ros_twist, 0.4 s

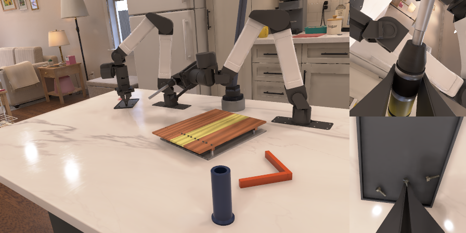R 158 -507 15, 1 0 -100, -78 62 0, 2. L 160 -178 154, -40 -91 -4, 32 -18 93, 31. Camera 1110 585 411, -73 -60 -32, -61 79 -10

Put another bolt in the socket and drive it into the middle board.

right_twist: {linear: {x: -0.004, y: 0.005, z: 0.004}, angular: {x: 0.02, y: 0.02, z: 0.00}}
right_gripper: {position: 0.000}
left_twist: {linear: {x: -0.001, y: -0.001, z: 0.001}, angular: {x: 0.00, y: 0.00, z: 0.00}}
left_gripper: {position: 0.026}
